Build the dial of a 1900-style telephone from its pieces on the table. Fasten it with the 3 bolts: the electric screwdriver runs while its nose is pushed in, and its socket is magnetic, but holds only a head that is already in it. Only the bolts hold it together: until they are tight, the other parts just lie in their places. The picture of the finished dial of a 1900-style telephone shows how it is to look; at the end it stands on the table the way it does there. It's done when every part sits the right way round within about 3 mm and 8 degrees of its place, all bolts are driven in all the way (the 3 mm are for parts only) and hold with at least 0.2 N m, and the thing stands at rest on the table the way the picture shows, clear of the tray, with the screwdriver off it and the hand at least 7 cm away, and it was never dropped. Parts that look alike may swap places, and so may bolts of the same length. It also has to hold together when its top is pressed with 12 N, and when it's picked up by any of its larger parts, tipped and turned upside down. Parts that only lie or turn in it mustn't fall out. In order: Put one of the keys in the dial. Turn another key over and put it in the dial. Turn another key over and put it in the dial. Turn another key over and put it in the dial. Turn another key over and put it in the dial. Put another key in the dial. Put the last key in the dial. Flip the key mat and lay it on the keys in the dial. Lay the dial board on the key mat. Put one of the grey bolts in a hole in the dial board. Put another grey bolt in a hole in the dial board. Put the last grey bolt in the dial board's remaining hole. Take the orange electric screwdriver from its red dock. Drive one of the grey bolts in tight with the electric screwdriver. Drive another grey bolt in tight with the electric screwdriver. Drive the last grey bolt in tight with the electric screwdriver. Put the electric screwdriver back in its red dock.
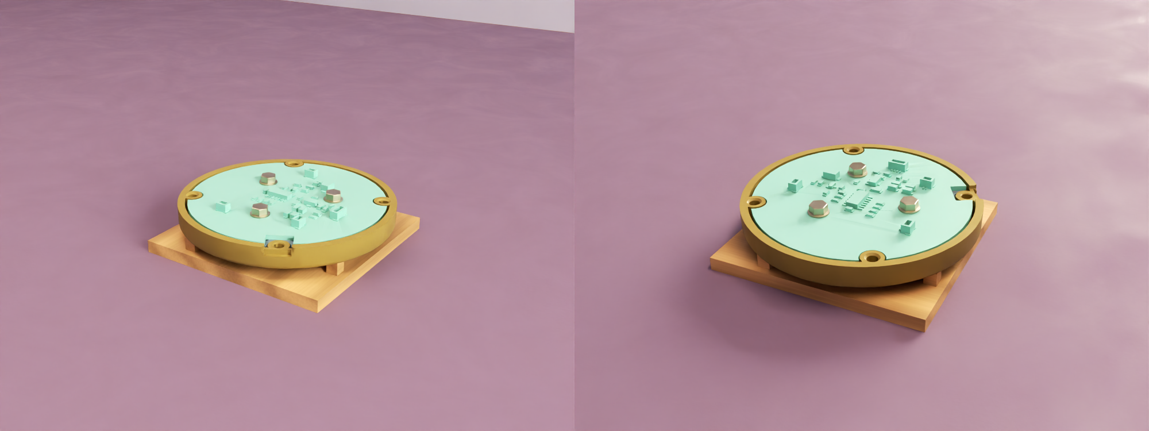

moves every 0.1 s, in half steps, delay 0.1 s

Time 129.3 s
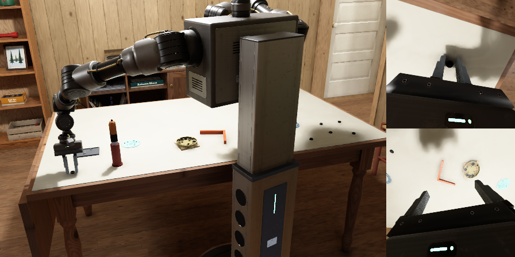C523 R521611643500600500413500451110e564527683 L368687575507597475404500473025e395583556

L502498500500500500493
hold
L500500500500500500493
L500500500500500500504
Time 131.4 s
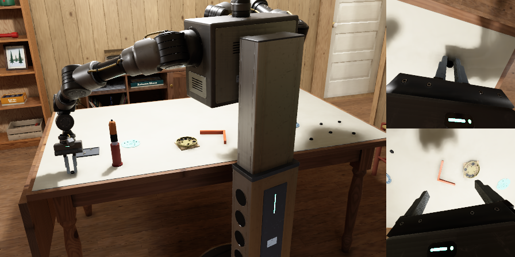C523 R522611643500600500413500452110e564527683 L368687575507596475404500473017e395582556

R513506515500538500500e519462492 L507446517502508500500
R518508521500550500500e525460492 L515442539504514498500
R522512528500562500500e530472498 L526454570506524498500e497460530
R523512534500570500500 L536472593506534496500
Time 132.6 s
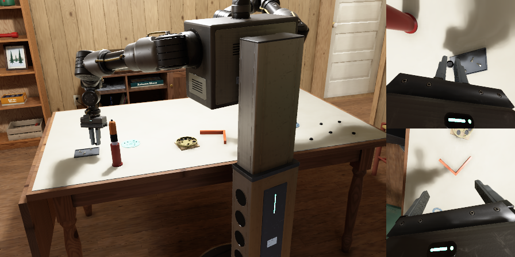C523 R533618659500600500426500567110e582524686 L385674619500599484404504529017e402574581

R525514530500572500500 L582500571506550501500
R524512528500570500500 L597500550506554501500e514486525
R520510526500564500500 L605500529508552501500
R518510525500556500500 L609500513506550501500
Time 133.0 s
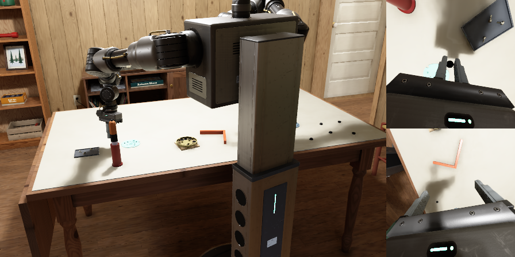C523 R538621665500600499467500594110e589527688 L401674634494599489420502560017e408573590

R516508521500548498500 L611498505504548502500
R513508517502538498500 L612498501502550502500
R509504513502528500500e508498501 L612500501502550502500
R507502507500518500500 L612502501502550504500
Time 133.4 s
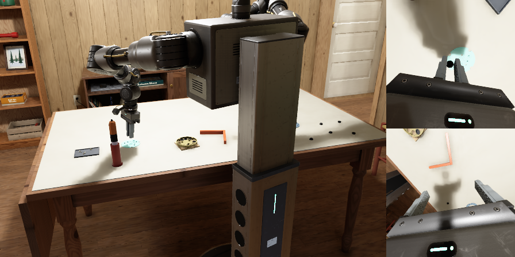C523 R541623669501600500501500600110e593530689 L423674636490599496445498584017e410571593

R504500504500510500500 L613500503502548506500
R502502500 L613500503500548506500
L611500503500548506500e561500557
L611500503500548506500
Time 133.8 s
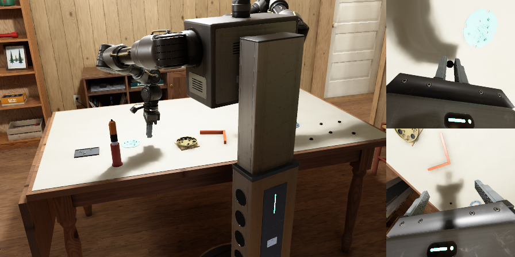C523 R542624670500600500510500599110e594529689 L446674636486599501476495597017e418572601

L611498503501548508500
L610498501499548508500
L612500501499550510500
L609500503499548510500
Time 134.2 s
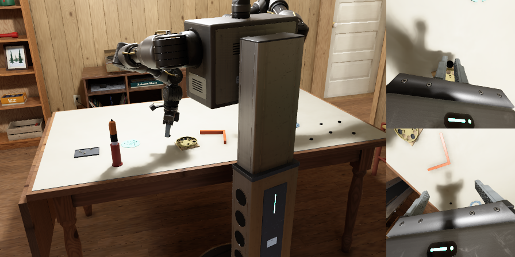C523 R542624670500600500510500599110e594530689 L468674637482598507510495599017e433573612

L601504504499542510500e604504545
L589508503497536508500
L570516500499530508500
L550522500499522506500
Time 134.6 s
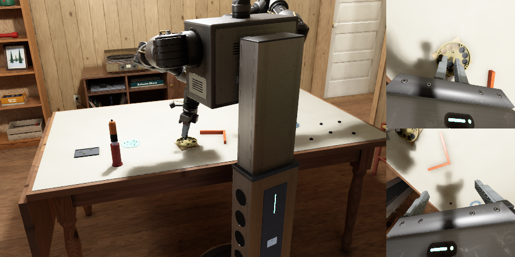C523 R542624670500600500510500600110e594530689 L488675637478597511539498592017e453574621

L526526500500512502500
L508524501
L498516498
hold
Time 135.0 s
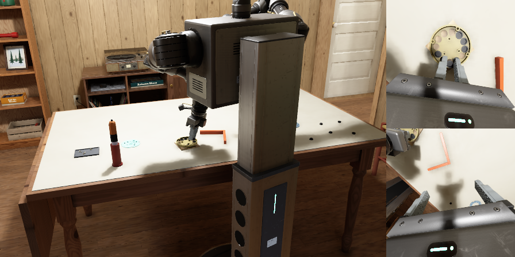C523 R542624670500600500510500600110e594530689 L495680637477596513549500587017e461579622

L500500500
hold
hold
hold
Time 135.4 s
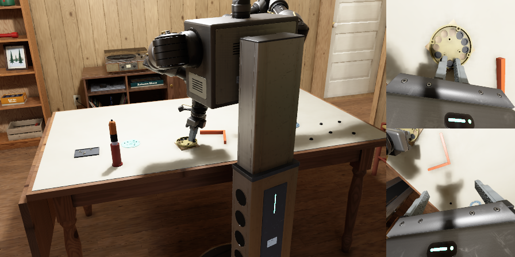C523 R542624670500600500510500600110e594530689 L494680637477596513549499587017e461579622

hold
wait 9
L500504500
L502508502
L502510504
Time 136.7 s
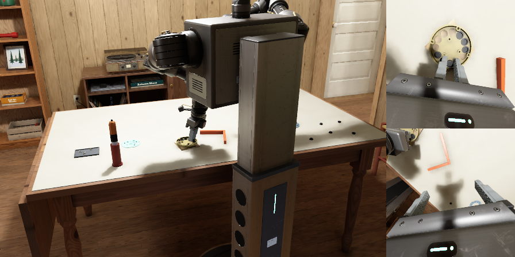C523 R542624670500600500510500600110e594530689 L494681637477596513548499587017e461579622

L504508504
L502508502
L500506500
L500504498
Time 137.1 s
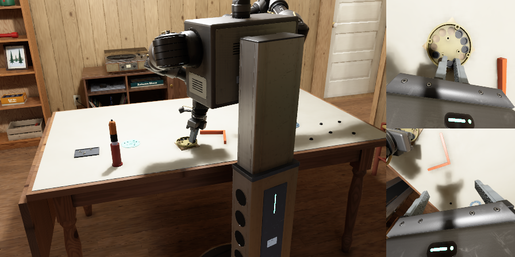C523 R542624670500600500510500600110e594530689 L495683638477596513549499587017e462581622

L500502498
L500502498
L500502498
L498504498
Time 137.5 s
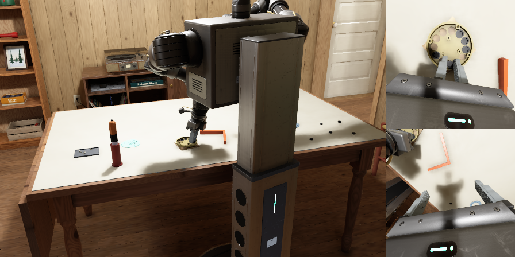C523 R542624670500600500510500600110e594530689 L495683638477596513549499587017e462581622

hold
L500502500
hold
hold
hold
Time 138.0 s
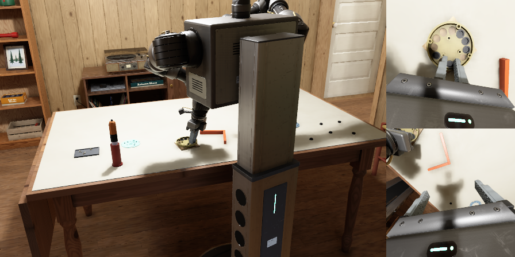C523 R542624670500600500510500600110e594530689 L495684638477596513549499587017e462582622

hold
L500500500500500500514
L500500500500500500504
hold
hold
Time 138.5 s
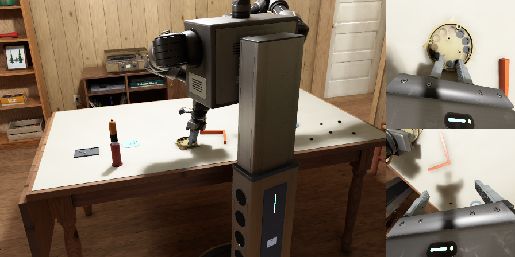C523 R542624670500600500510500600110e594530689 L495684638477596513549499587031e462582622

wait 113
L500500498
hold
L502502498
hold
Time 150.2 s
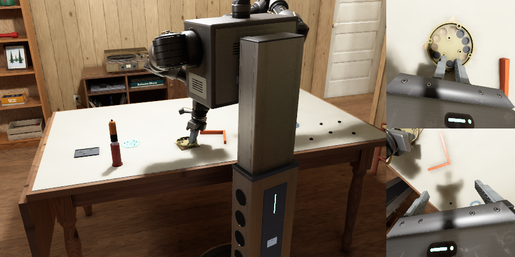C523 R542624670500600500510500600110e594530689 L495684637477596513549499587021e462582622

hold
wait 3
L500500498
hold
L498500498500500500497
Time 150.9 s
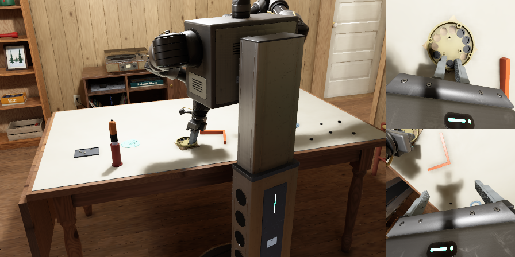C523 R542624670500600500510500600110e594530689 L495684637477596513549499587021e462582622

hold
hold
L500500500500500500497
hold
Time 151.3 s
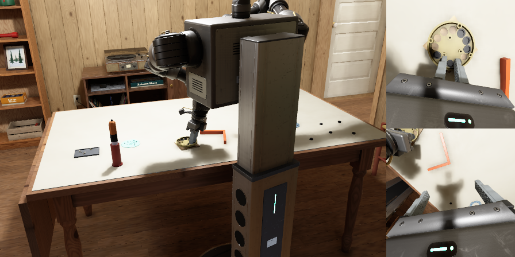C523 R542624670500600500510500600110e594530689 L495684637477596513549499587017e462582621

hold
hold
L500500500
hold
L500500500500500500497
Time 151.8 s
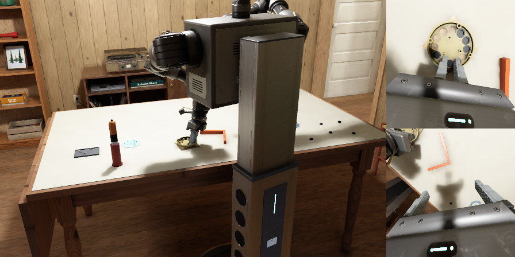C523 R542624670500600500510500600110e594530689 L495684637477596513549499587016e462582622

L500500500500500500496
L500500498500500500509
L498500498500500500497
L498500498500500500508
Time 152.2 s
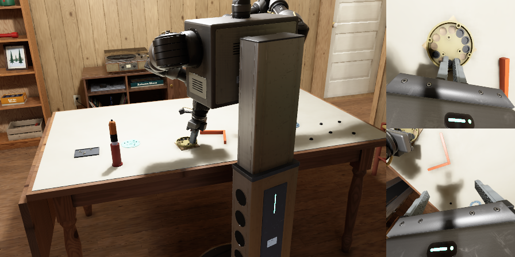C523 R542624670500600500510500600110e594530689 L495684637477596513549499587014e462582622

hold
hold
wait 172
L500496500500500500487
L500488500
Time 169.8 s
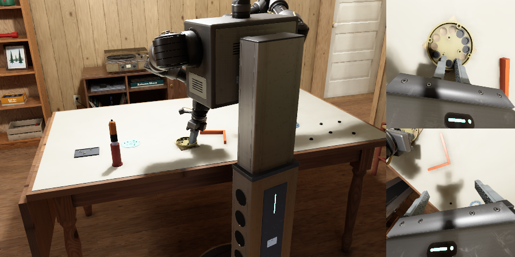C523 R542624670500600500510500600110e594530689 L495684637477596513549499587022e462582622

L502486500504500504500
L504490502511500511500
L506496501515498515500
L506498501515498517500
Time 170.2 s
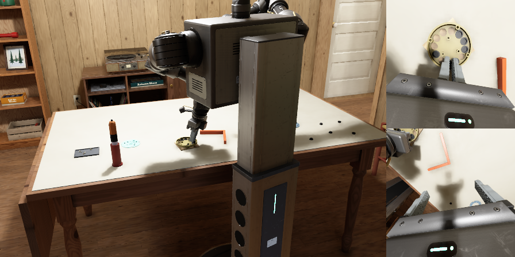C523 R542624670501600500510500600110e594530689 L495682637474595517549498587007e464581622

L504498502513500513500
L502498502
hold
hold
